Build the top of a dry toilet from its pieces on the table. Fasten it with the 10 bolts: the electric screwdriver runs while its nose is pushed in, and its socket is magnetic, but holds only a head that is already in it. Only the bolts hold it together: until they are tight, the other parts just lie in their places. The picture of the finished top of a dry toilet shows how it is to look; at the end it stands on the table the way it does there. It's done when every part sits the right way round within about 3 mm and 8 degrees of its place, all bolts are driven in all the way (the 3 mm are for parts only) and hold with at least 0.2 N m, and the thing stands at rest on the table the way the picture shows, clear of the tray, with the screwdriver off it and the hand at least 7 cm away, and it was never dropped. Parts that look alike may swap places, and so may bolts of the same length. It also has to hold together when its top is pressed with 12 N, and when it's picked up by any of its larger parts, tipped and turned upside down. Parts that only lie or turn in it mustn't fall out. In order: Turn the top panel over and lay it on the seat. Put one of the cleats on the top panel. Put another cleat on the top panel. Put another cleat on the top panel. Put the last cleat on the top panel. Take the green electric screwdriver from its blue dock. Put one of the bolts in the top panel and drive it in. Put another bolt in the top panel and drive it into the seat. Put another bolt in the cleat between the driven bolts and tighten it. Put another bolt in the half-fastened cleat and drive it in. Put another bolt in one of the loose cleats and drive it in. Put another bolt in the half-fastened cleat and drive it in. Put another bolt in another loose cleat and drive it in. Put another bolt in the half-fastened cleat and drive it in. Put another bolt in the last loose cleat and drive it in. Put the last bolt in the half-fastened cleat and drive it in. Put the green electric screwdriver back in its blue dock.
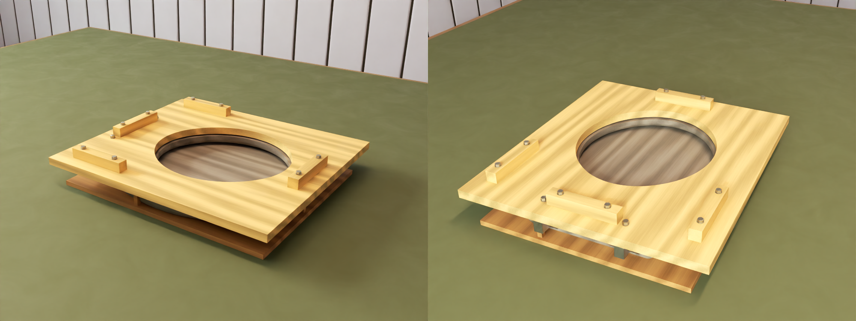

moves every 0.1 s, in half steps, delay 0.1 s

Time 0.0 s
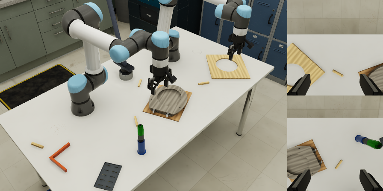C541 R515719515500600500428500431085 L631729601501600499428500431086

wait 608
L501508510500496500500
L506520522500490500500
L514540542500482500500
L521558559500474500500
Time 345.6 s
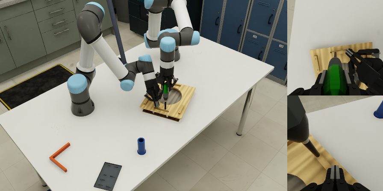C541 R513783558523578442407500464002 L526747553499600498415500552030

hold
hold
hold
L500506500
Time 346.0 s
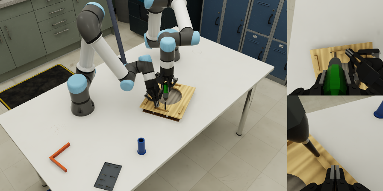C541 R513783558523578442407500464001 L526747553499600498415500552030

hold
L500508500
hold
hold
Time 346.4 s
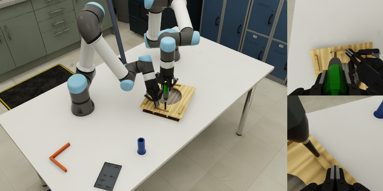C541 R513783558523578442407500464000 L526747552499600499415500552030

hold
hold
hold
hold
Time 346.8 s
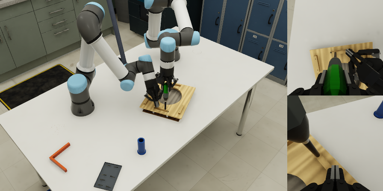C541 R513783558523578442407500464000 L526747552499600499415500552030

hold
hold
hold
L500506500
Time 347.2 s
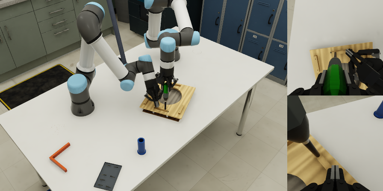C541 R513783558523578442407500464000 L526747552499600498414500552030

hold
hold
hold
hold
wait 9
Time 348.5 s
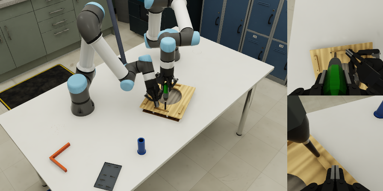C541 R513783558523578442407500464000 L526748552499600498415500552030

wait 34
R499498502
R498488504
R497474505 L500504500
R493456508502500501500 L502494501
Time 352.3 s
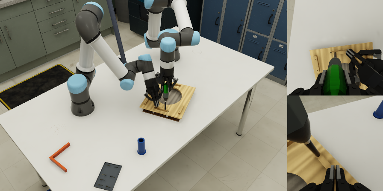C541 R512781558522578442407500464002 L526748552499600498415500552030

R480446503504496505518 L502482501
R453452486511490508500 L503468504
R431462472518486512500 L501456519
R420466464524484515500 L502456551
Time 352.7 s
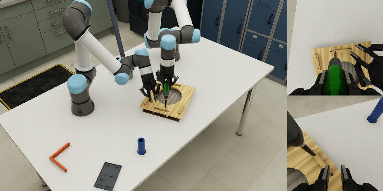C541 R505771557522582448409498459020 L526743553499600499415500552030

R416468462523482517500 L505460575
R411470459523482517500 L506466581
R408470460525482518500 L508478566
R404468459524482520500 L504488534
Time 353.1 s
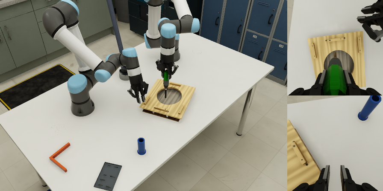C541 R484764547517593468417497445020 L527735570499600498415500552030

R406468459522482519500
R410470456523484517500
R415474452524484520500
R422482447523482521500
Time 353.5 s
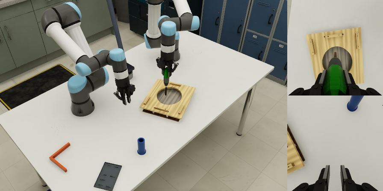C541 R465758538509599486425497433020 L527735571499600499415500552030

R431490438522482523500
R441496432522484523500
R452502429521484525500
R462508423517484527500
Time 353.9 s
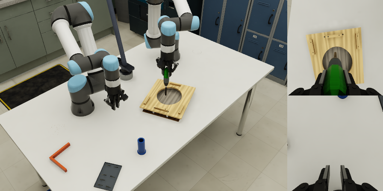C541 R452757524494600501435497424020 L527735571499600499415500552030

R473518415516484529500
R489526407516484529500
R499532402515484531500
R500532398515484531500
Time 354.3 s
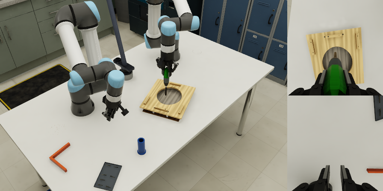C541 R449761505473596512446495416020 L527735571499600499415500552030

R502532399515484531500
R502530399515484531500
R502530399513484530500
R500532400513484530500
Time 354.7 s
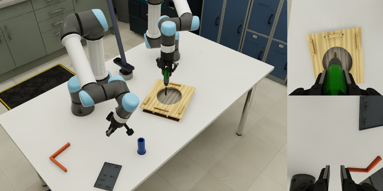C541 R450767483452586518457494410020 L527735571499600499415500552030

R499534402513484530500
R499536402513484530500
R502536399515484531500
R502536399515484531500
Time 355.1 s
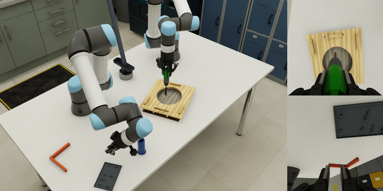C541 R450774462432571520469497405020 L527735571499600499415500552030

R500538407513484527500
R498542433509488521500
R495544459506492514500
R493540483
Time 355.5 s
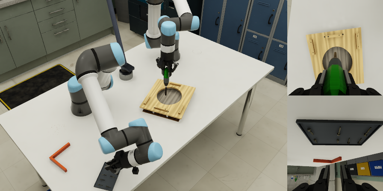C541 R449783447421558519477500403020 L527735571499600499415500552030

R492528498
R495516502
hold
hold
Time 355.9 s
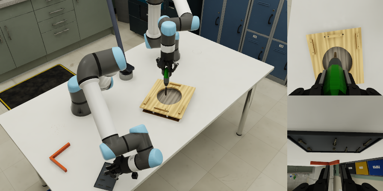C541 R448787446420557519477500403020 L527735571499600499415500552030

R503498499
hold
R500500500
hold
hold
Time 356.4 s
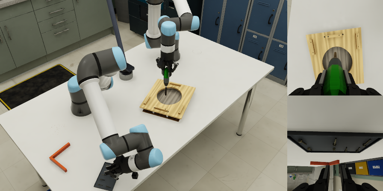C541 R449787446420557518477500403020 L527735571499600499415500552030

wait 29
R499502502500500500491
R494512503
R489524503500498500500
R486536506
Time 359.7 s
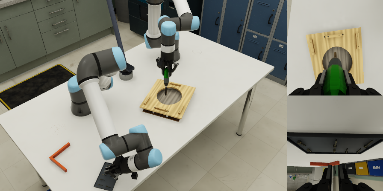C541 R448789447420557518478500403011 L527735571499600499415500552030

R485542510500498500500
R489534508
R496520503
R500508500
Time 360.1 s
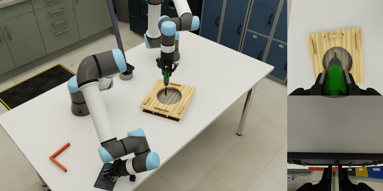C541 R445796448420557518479500402011 L527735571499600499415500552030

hold
hold
hold
R500502500500500500494
R500502500500500500494
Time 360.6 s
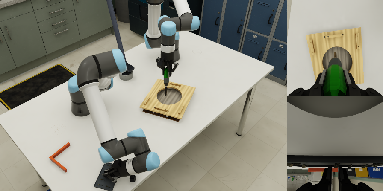C541 R445797448420557517479500402011 L527735571499600499415500552030

R500502500500500500495
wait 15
R500498500
R500486500
R500470500
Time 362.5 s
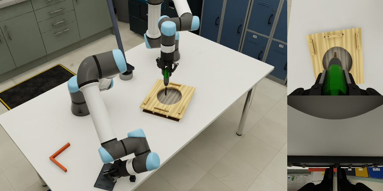C541 R445796448420557517479500402006 L527735571499600499415500552030

R503452504499498497500
R509446514503496495500
R519454528506492489500
R528470545509488482500
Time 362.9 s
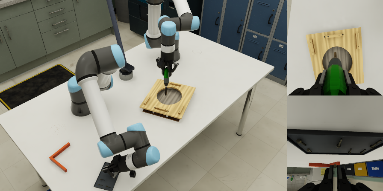C541 R447786450421559516481502402006 L527735571499600499415500552030

R535480557512484477500
R541488567513480475500
R543490568514480474500
R545488568514480474500
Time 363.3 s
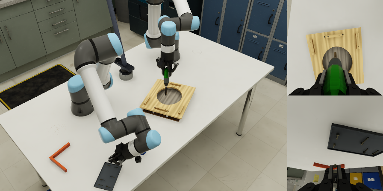C541 R453783461428569513493511401006 L527735571499600499415500552030

R544488569514480474500
R545488572515480472500
R546488570513480471500
R547490569513480471500
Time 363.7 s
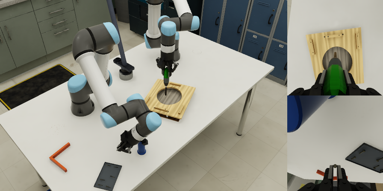C541 R463780477441580511512522403006 L527735571499600499415500552030

R549488570515480472500
R546488570515480472500
R545488572515480472500
R544488574515480472500
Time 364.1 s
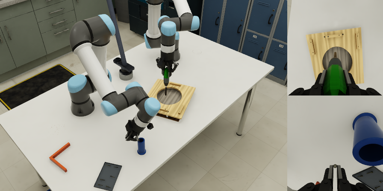C541 R474778494459590512534527410006 L527735571499600499415500552030

R543490573515480472500
R543490571515482472500
R545490572514482474500
R545490572514480474500
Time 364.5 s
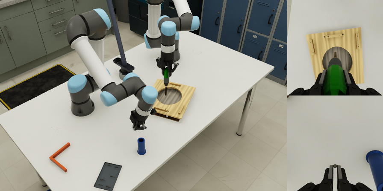C541 R484775510475595517553528420006 L527735571499600499415500552030

R547490573515480472500
R545490572515480472500
R547490573515480472500
R547494569517480473500
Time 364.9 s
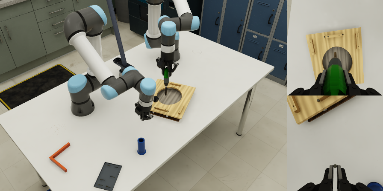C541 R494773526491597524570523433006 L527735571499600499415500552030

R548490567517480473500
R545486565515480472500
R544486567515480472500
R543490568515482472500
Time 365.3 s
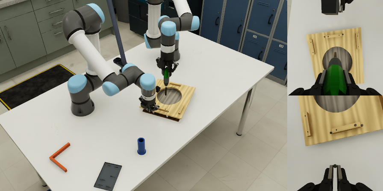C541 R502771539503594533582516445006 L527735571499600499415500552030

R540498565513484475500
R532510554511486479500
R520528534509490487500
R510540515506496494500
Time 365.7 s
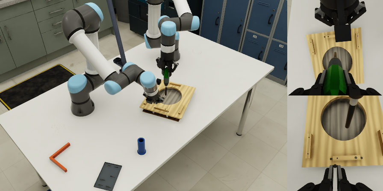C541 R511772554515589543591504459006 L527735571499600499415500552030

R504540505
R502528501
R500516500
hold
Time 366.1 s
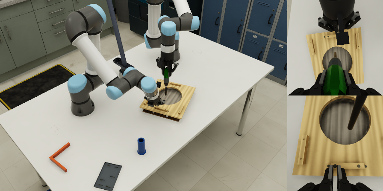C541 R512779555516588545591504460006 L527735571499600499415500552030

hold
hold
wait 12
R501502498
R501504498
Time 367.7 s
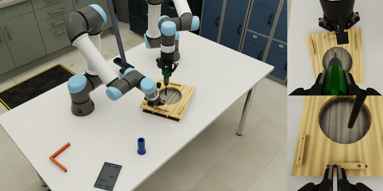C541 R512779555516588545591504459006 L527735571499600499415500552030

R500506500
R498506499
hold
R500504500
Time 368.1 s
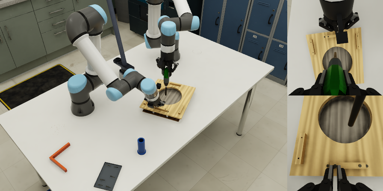C541 R512781555516588545591504459006 L527735571499600499415500552030

R502504501
R502504501
hold
hold
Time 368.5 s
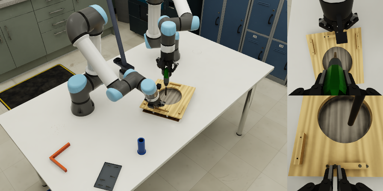C541 R512781555516588545591504459006 L527735571499600499415500552030

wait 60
R500504500
R500506500
R500508500
R500508500
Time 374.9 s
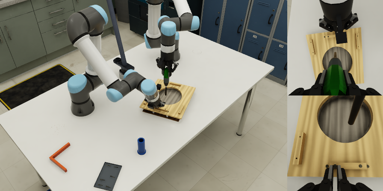C541 R512782555516588545591504459006 L527735571499600499415500552030

R498508499
R498506499
R500506500
R500506500
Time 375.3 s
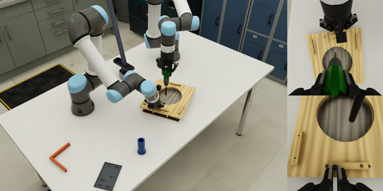C541 R512784555516588545591504459006 L527735571499600499415500552030

hold
R500502500500500500505
hold
hold
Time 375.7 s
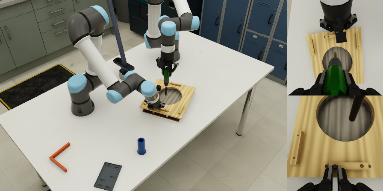C541 R512784555516588545591504459012 L527735571499600499415500552030

hold
R500496500
R500486500
R498472499
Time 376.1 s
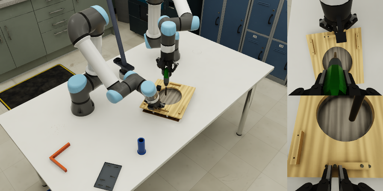C541 R512783555516588545591504459012 L527735571499600499415500552030

R492462489498504504500
R487462477496510512509
R479474459494516520500 L494498494
R469490444493520526500 L485500485
